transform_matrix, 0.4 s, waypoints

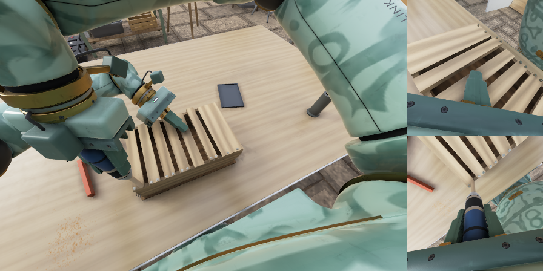R 342 75 220, -18 10 -98, -49 -87 1, 32. L 460 -79 96, -63 -53 -57, -64 77 0, 0. Base. Head -24 57. Camera 194 -28 456, 50 -22 -84, -41 -91 0
right matrix: 0.850 -0.493 -0.183 0.342 -0.483 -0.870 0.098 0.075 -0.208 0.005 -0.978 0.220; gripper: 0.032
left matrix: -0.435 -0.642 -0.632 0.460 -0.365 0.767 -0.528 -0.079 0.823 0.001 -0.568 0.096; gripper: 0.000
base: 0.000 0.000 0.000
head: -0.418 0.993

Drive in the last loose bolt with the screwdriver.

right matrix: 0.846 -0.501 -0.182 0.343 -0.490 -0.865 0.104 0.076 -0.209 0.001 -0.978 0.231; gripper: 0.022
left matrix: -0.437 -0.647 -0.625 0.461 -0.380 0.763 -0.524 -0.079 0.815 0.009 -0.579 0.091
base: 0.000 0.001 0.000
head: -0.417 0.993
